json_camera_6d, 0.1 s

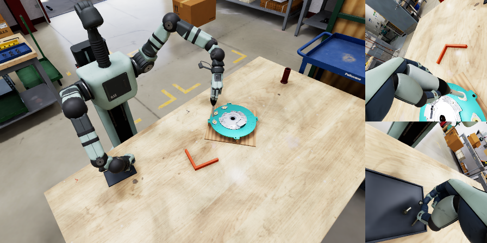R -269 230 1145, 7 67 74, 13 -74 66, 0, tips 13 34 90, 16 46 91, 5 37 58, -8 34 51. L 163 -131 1157, 3 72 70, 2 -70 72, 27, tips 13 -19 104, 20 -59 105, 5 -58 105, -9 -36 47. Base. Camera 983, -7 -69 -72
{"right": {"position": [-0.269, 0.230, 1.145], "rotation": [-0.990, -0.047, 0.135, 0.125, -0.738, 0.663], "gripper": 0.000, "thumb": [0.013, 0.034, 0.090], "index": [0.016, 0.046, 0.091], "middle": [0.005, 0.037, 0.058], "ring": [-0.008, 0.034, 0.051]}, "left": {"position": [0.163, -0.131, 1.157], "rotation": [-0.999, 0.010, 0.036, 0.019, -0.697, 0.717], "gripper": 0.027, "thumb": [0.013, -0.019, 0.104], "index": [0.020, -0.059, 0.105], "middle": [0.005, -0.058, 0.105], "ring": [-0.009, -0.036, 0.047]}, "base": [0.000, 0.000, 0.000]}

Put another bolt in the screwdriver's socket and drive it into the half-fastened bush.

{"right": {"position": [-0.266, 0.214, 1.126], "rotation": [-0.978, -0.094, 0.184, 0.188, -0.779, 0.598], "gripper": 0.000, "thumb": [0.013, 0.037, 0.089], "index": [0.016, 0.042, 0.089], "middle": [0.005, 0.037, 0.058], "ring": [-0.008, 0.034, 0.051]}, "left": {"position": [0.149, -0.136, 1.139], "rotation": [-0.999, 0.001, 0.047, 0.033, -0.691, 0.722], "gripper": 0.012, "thumb": [0.016, -0.048, 0.094], "index": [0.018, -0.044, 0.100], "middle": [0.005, -0.045, 0.100], "ring": [-0.008, -0.036, 0.047]}, "base": [0.000, 0.000, 0.000]}
